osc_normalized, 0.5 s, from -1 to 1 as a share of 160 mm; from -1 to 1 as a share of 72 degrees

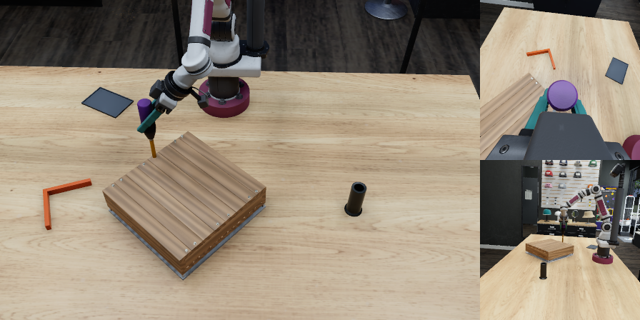R 347 -177 225, 0 -63 -78, -100 0 1, 36. Camera 1241 123 1080, -67 -4 -74, -5 100 -1

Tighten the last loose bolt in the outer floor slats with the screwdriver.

[-0.248, 0.203, 0.151, 0.005, 0.000, 0.001, 0.98]
